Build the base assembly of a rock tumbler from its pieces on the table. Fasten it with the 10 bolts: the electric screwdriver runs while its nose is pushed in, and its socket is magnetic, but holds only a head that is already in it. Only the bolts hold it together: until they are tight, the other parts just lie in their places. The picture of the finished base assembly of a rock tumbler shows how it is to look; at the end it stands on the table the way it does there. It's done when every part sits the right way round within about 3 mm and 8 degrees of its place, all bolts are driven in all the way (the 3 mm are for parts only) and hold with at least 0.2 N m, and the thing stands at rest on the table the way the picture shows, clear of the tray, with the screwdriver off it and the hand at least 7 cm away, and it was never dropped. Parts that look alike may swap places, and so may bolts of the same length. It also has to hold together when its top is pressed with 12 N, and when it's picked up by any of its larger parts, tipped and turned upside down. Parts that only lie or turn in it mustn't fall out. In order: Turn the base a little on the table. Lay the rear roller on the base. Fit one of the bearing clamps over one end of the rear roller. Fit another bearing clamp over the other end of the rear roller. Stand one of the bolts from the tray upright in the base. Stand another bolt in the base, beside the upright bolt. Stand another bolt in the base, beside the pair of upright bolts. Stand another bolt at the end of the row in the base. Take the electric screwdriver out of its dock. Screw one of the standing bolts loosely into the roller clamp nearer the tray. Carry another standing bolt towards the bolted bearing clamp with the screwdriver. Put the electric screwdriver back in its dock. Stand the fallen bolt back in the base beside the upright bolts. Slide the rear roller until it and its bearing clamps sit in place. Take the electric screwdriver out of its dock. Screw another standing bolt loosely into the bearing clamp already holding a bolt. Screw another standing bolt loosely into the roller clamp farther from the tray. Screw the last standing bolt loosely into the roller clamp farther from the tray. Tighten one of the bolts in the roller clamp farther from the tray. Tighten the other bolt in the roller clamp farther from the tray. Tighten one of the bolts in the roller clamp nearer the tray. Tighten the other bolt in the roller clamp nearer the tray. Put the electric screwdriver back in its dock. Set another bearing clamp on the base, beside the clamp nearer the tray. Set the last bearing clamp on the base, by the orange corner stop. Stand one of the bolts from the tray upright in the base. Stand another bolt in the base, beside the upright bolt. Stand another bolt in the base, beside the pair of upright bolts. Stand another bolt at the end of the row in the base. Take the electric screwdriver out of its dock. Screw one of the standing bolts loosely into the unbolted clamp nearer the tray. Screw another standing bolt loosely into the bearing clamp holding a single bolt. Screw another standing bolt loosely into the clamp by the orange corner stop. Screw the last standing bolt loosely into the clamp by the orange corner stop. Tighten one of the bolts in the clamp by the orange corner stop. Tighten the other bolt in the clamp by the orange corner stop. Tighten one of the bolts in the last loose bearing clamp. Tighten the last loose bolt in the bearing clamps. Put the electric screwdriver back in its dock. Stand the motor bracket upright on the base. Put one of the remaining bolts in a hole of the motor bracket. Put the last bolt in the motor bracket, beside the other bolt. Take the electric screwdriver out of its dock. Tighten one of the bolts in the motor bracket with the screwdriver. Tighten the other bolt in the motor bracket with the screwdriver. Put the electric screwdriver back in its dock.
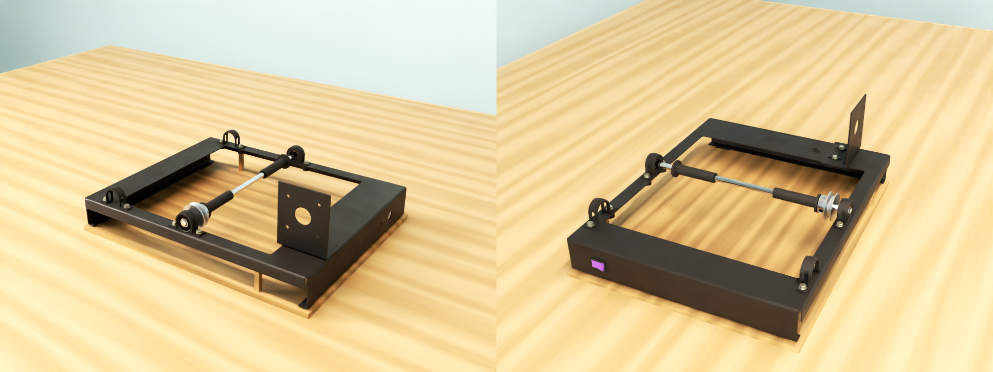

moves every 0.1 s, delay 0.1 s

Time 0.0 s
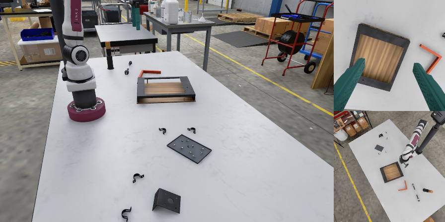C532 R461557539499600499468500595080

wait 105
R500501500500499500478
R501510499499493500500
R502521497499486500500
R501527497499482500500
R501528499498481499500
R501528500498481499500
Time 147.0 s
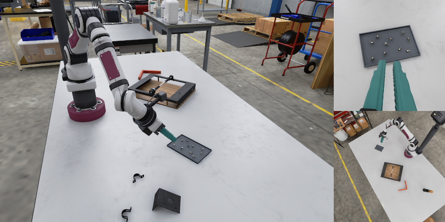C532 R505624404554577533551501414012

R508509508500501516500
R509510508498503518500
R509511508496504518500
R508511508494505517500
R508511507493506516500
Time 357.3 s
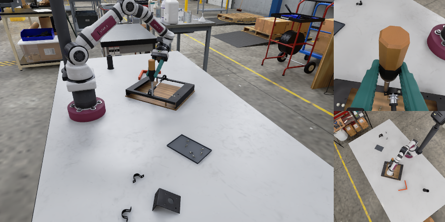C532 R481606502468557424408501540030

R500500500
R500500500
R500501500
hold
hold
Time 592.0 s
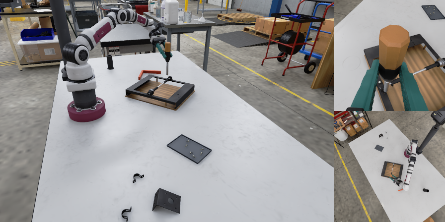C532 R502599556547557432418500443030

R501506502
R500504501
R500503501
hold
hold
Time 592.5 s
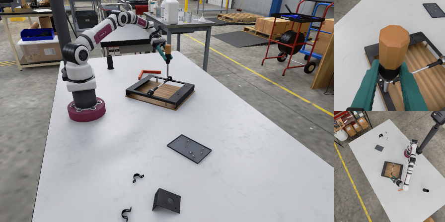C532 R503602556547557432418500443030

R500500500
hold
hold
hold
hold
hold
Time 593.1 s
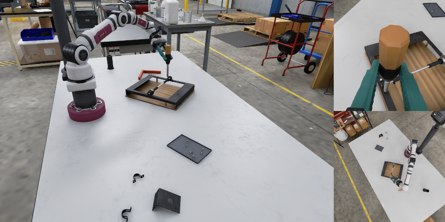C532 R503602557547557432418500443030

hold
hold
R500500500
R500501500
R500501500
R500501500
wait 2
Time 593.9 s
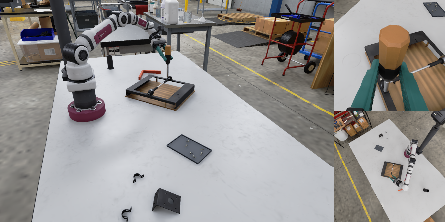C532 R503603557547557432418500443030

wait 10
R500500500
R500501500
hold
R499501500
hold
R500500501
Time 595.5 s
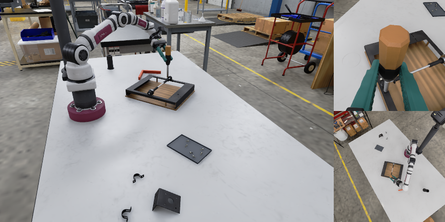C532 R503604556547557432418500443030

R500500500
R500501500
R500501500
hold
R500501500
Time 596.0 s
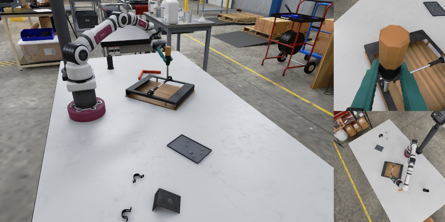C532 R503604557547557432418500443030

R499501499
R498501499
hold
R499501501
hold
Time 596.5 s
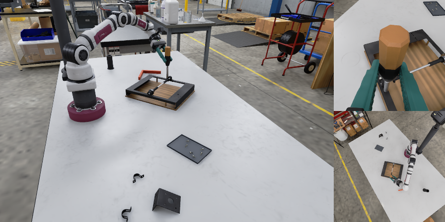C532 R502605556547557432418500443030

R500501502
hold
R501500501
hold
R501501500
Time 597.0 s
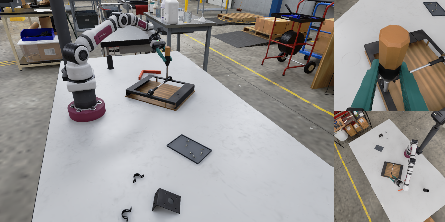C532 R503605557547556432418500443030

R501501500
R501500499
R501500498
hold
R500500499
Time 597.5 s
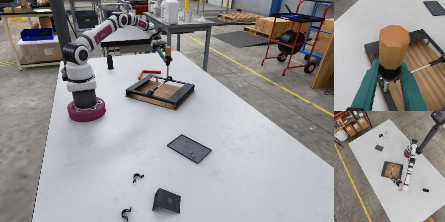C532 R503605557547557432418500443030

R499500500
hold
R499501501
hold
hold
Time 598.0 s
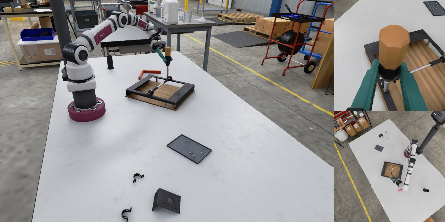C532 R503605556547556432418500443030

hold
hold
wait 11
R500503500
R500504500
R500504500
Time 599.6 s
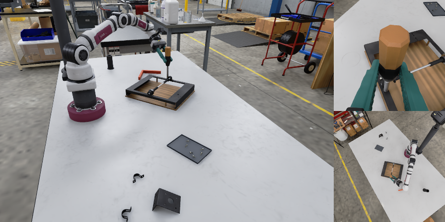C532 R503605557547556432418500443030

R499504500
R499504500
hold
R500504500
hold
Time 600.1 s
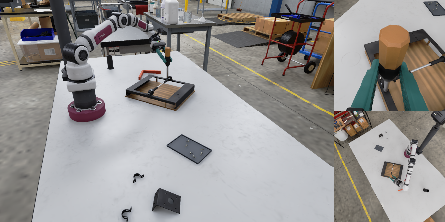C532 R503606557548556432418501443030

R500503500
hold
hold
hold
R500500500
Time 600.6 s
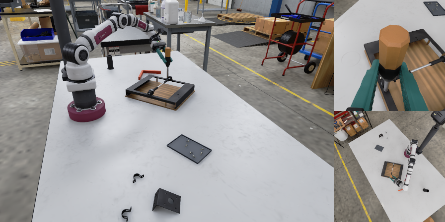C532 R503606557548556432418500443030

R500490500
R500481500
R500483500
R500492500
hold
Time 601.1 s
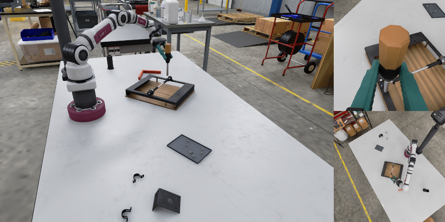C532 R503600557547557433418500443030

hold
hold
hold
hold
hold
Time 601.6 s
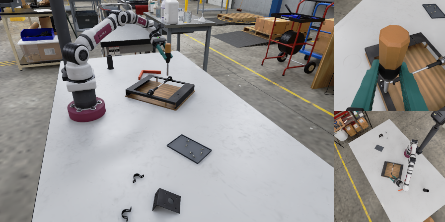C532 R503600557547557432418500443030

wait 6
R500497500
R500487500
R499480500
R499485500
R500494500
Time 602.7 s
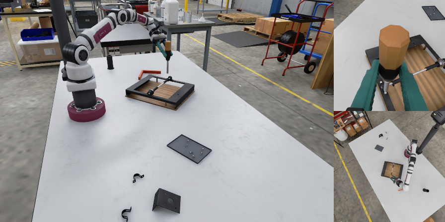C532 R503597557547557432418500443030

hold
hold
hold
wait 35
R503501498500500501500
R510505495501500503500
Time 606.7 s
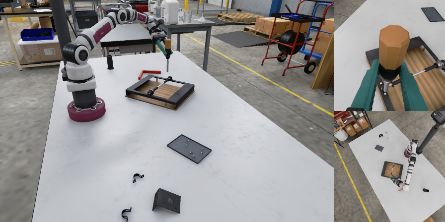C532 R503595557547557432418500443030

R515507493502500504500
R516508491502500504500
R515507492502499503500
R513506493502499503500
R510504495
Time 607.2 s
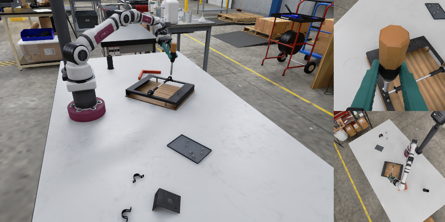C532 R510599553543562434418496443030

hold
R501500500500500500500
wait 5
R500499500
hold
hold
hold
hold
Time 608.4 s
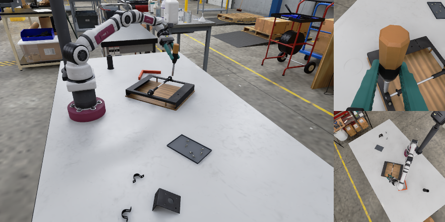C532 R512599552542563435418496443030

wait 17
R500501500
R500503500
R500505500
R500505500
R500505499
R499505499
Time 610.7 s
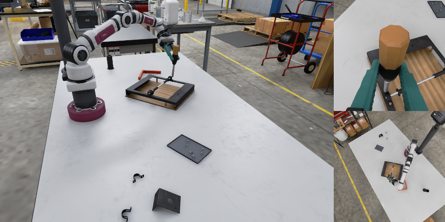C532 R512601552542563435418496443030

R499505500
R500504501
R500503500
hold
hold
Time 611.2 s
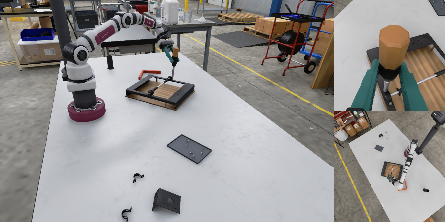C532 R512604551542563435418496443030

hold
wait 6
R500501500
R500502500
R500504500
R500504500
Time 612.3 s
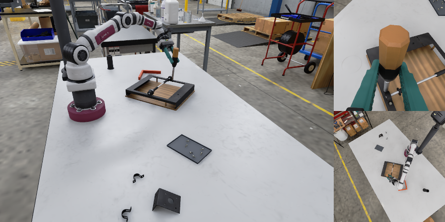C532 R512605551542563435418496442030

R500505500
hold
hold
hold
R499503500
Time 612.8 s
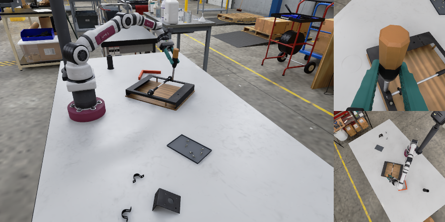C532 R512606551542563435418496443030

hold
R500504500
hold
hold
R500503499
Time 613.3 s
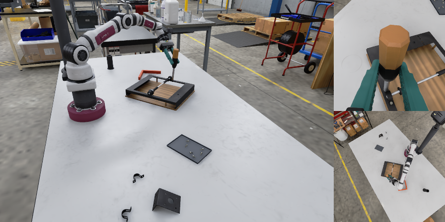C532 R512606552543563435418496442030

R500504499
hold
hold
R500504500
hold
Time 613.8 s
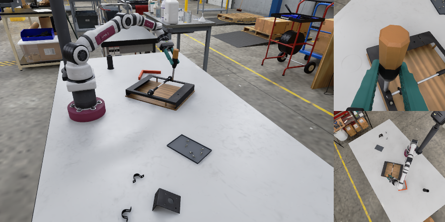C532 R512607551543563435418496442030

hold
hold
R500504499
hold
hold
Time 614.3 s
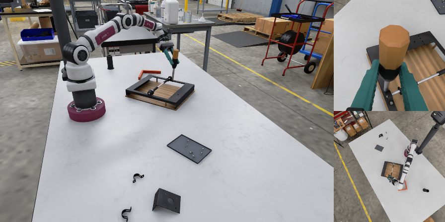C532 R512607552543563435418496442030

hold
R499504499
hold
R500504499
R500505499
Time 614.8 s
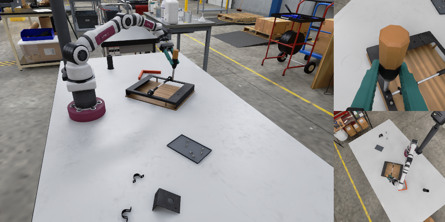C532 R512607552543563435418496442030

hold
hold
hold
R500504499
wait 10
R500503500
R500501500
